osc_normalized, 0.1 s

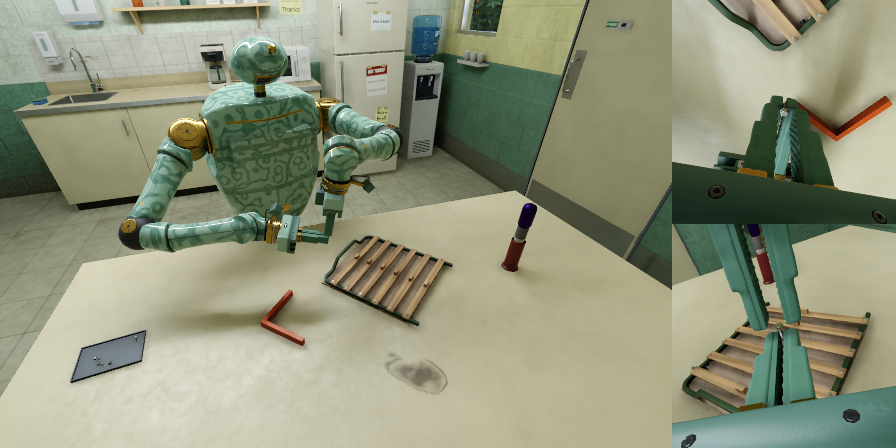R 514 -11 178, 50 85 -19, 86 -51 -1, 2. L 520 0 208, -9 -16 -98, 86 -51 0, 12. Base. Camera 1150 -319 692, -73 40 -55, 50 87 -3

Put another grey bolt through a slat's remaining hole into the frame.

[0.000, 0.000, 0.000, 0.000, 0.000, 0.000, 0.91, 0.000, 0.002, -0.007, 0.000, 0.000, 0.000, 0.60, 0.000, 0.000, 0.000]
